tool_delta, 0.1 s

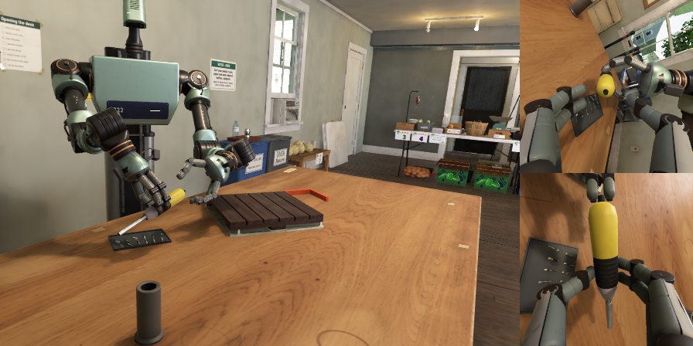R -241 292 885, 54 84 -5, 61 -44 -66, 26, tips 0 -22 145, 12 22 147, -12 22 146. L -178 260 969, -56 32 -76, -55 -84 5, 58, tips 0 38 145, 12 -37 147, -12 -37 147. Base. Camera 1168, 1 21 98, 100 -5 0

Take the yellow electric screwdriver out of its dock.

R500500499500500500485t500522491i500483495m500483494 L499498536500501500501t500500500i500500501m500500500 B500500500
